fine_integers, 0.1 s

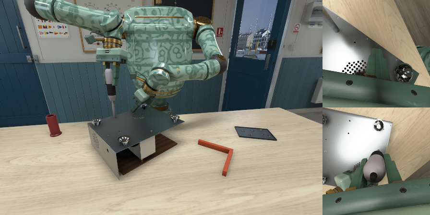R 387 -233 255, 20 -13 -97, -53 -84 1, 31. L 335 -157 121, -33 -55 -77, -85 53 -1, 0. Base. Camera 980 -120 364, -93 13 -35, 14 99 -1
38689,-23257,25543,29263,-8466,3489,3079,33489,-15680,12099,12081,-21859,4527,0,0,0,0

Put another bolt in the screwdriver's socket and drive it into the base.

38930,-23012,24806,29001,-8324,3241,2080,33400,-15688,11179,12106,-21910,4398,0,1,4,1
